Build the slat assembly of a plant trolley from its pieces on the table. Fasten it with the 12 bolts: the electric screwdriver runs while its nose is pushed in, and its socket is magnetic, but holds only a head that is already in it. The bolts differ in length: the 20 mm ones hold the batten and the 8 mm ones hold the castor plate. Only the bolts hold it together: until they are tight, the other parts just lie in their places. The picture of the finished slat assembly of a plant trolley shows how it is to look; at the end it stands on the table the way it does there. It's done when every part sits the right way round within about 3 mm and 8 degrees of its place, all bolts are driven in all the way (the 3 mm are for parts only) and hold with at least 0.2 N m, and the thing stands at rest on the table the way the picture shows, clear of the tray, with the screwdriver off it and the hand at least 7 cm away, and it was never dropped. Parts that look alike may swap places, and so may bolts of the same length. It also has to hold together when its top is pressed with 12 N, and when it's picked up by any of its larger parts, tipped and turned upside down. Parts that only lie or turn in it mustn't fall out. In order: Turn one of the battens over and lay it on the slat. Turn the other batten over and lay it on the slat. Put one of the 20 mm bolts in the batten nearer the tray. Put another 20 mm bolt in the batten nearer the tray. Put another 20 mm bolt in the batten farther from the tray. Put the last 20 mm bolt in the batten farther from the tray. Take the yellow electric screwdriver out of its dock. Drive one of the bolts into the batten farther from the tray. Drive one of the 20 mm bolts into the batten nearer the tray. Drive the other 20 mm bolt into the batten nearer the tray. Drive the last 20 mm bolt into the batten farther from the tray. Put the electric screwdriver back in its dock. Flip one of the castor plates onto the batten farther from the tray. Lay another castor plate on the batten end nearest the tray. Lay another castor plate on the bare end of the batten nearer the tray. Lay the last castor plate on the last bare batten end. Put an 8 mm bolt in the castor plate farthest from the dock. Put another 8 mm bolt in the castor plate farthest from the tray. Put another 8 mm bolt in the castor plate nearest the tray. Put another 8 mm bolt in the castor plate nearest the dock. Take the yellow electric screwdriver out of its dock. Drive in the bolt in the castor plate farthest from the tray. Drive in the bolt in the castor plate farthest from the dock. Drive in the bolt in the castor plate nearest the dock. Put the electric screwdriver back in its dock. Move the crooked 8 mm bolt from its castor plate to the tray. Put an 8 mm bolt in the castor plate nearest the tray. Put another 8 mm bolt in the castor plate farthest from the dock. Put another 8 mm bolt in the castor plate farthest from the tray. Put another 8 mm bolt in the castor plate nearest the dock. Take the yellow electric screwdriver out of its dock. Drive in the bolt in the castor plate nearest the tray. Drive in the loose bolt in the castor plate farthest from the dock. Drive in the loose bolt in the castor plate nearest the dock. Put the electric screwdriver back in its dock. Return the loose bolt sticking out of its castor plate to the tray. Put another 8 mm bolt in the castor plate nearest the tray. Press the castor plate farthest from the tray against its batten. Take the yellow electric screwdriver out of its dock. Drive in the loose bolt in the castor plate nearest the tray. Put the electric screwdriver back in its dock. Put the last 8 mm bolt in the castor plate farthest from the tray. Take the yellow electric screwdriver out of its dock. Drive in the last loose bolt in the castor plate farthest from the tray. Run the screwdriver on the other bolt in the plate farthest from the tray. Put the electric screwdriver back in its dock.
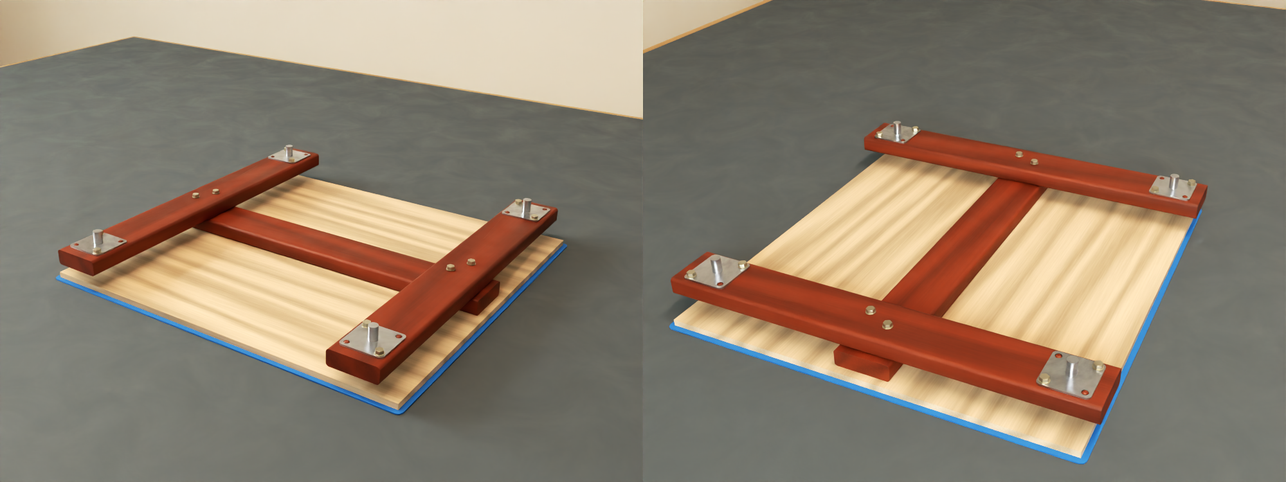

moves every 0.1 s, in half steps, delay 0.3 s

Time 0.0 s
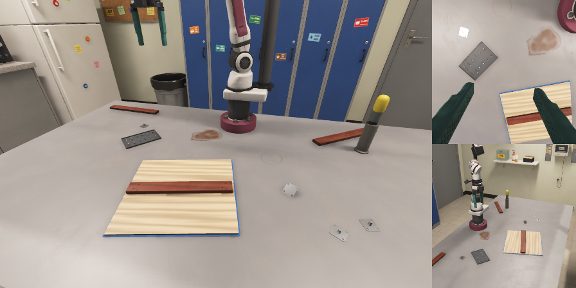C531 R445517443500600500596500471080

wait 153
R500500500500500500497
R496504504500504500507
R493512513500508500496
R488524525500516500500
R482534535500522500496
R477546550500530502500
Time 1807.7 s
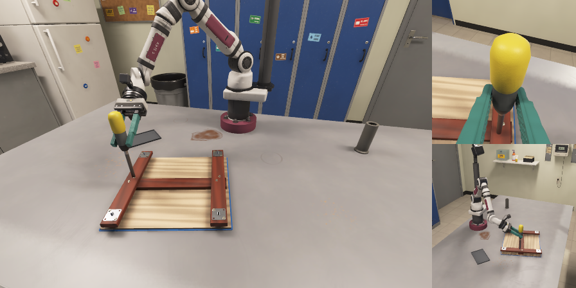C531 R435570364498550413400501503029

R500508502
R500508502
R500508500
hold
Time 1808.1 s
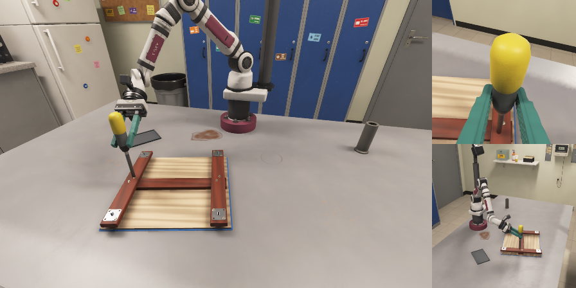C531 R435570364498550413400501503029

hold
R502506500
hold
hold
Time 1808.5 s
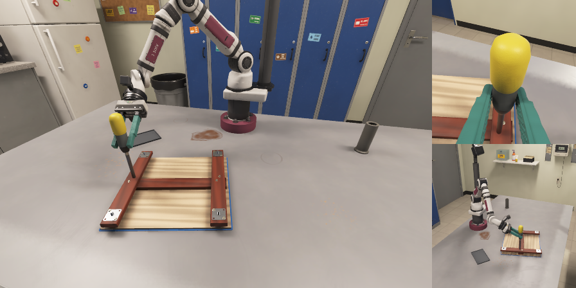C531 R435571364498549413400501503029

hold
hold
hold
hold
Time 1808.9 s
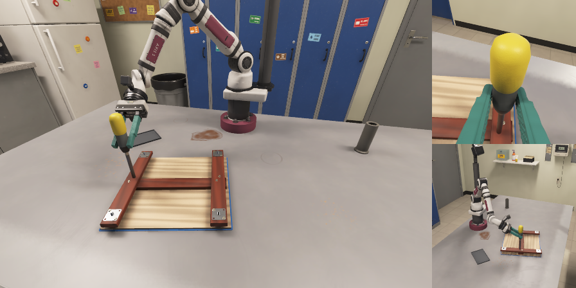C531 R435571364497550413400501504029

hold
hold
hold
hold
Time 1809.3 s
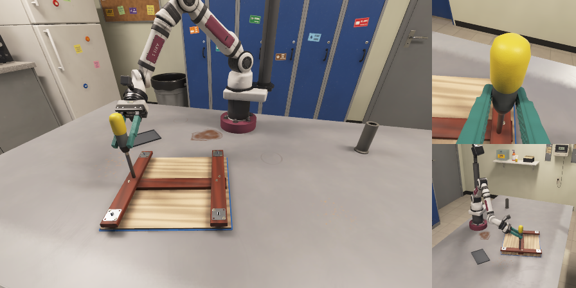C531 R435571364497550413400501504029

hold
hold
hold
hold
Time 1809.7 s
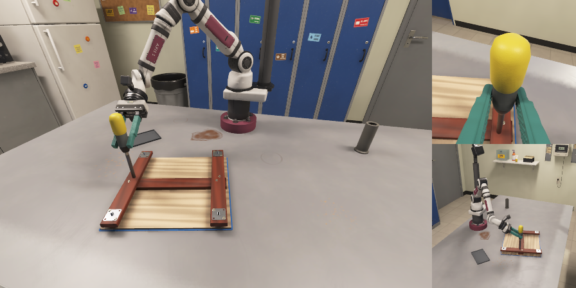C531 R435571364497550413400501504029

hold
hold
hold
hold
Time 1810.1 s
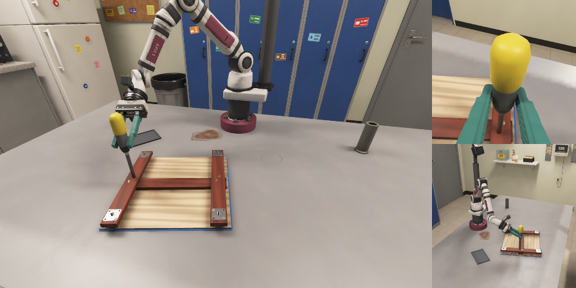C531 R435571364497550413400501504029

hold
hold
hold
hold
